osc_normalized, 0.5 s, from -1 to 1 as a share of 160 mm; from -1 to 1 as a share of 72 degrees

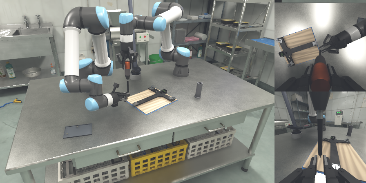R 401 -213 85, -49 85 -20, 86 50 0, 15. L 390 -193 279, 2 0 -100, 0 -100 0, 35. Camera 1451 -522 700, -82 31 -48, 35 94 0

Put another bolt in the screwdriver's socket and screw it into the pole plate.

[0.078, -0.142, 0.030, -0.029, 0.011, 0.000, 0.65, 0.016, 0.102, 0.077, 0.000, 0.000, 0.000, 0.99]
